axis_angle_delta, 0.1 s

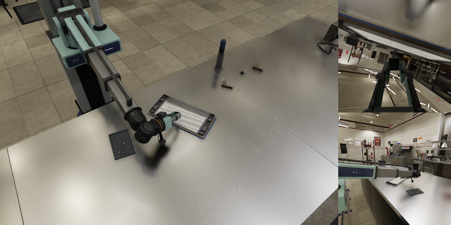R 774 198 832, -29 88 -38, -84 -43 -35, 21. Base. Camera 1352 -220 1647, -56 37 -74, 56 83 -1

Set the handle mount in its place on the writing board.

position: 1.8 6.1 0.2; rotation: -0.05 1.00 -0.04 11.8; gripper: 1.7
base: 0.0 0.0 0.0
